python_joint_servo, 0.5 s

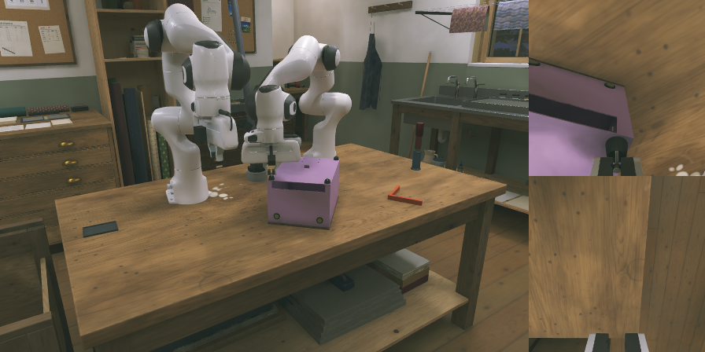R joints -39 3 29 116 -1 62 -100, 611 -461 330, 0 0 -100, 100 0 0, 13. L joints 50 32 5 94 -3 55 27, 458 -198 195, 0 0 -100, -50 -87 0, 6. Camera 1519 -845 592, -82 48 -32, 51 86 -3
right.servo_j([-0.678, 0.046, 0.505, 2.023, -0.021, 1.081, -1.737])
right.gripper.move(0.013)
left.servo_j([0.875, 0.561, 0.091, 1.632, -0.059, 0.955, 0.466])
left.gripper.move(0.006)

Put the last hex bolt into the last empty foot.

left.servo_j([0.876, 0.568, 0.091, 1.634, -0.060, 0.947, 0.467])
left.gripper.move(0.000)
